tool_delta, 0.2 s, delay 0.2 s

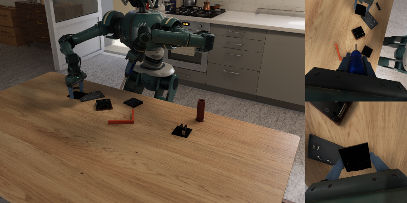R -442 730 1561, -1 100 1, -43 0 -91, 80. L -117 517 1402, -38 89 26, 43 -8 90, 35. Base. Camera 1551, 0 45 89, 100 0 0

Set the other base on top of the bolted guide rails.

R594491489500501452490 L500500499500500500465
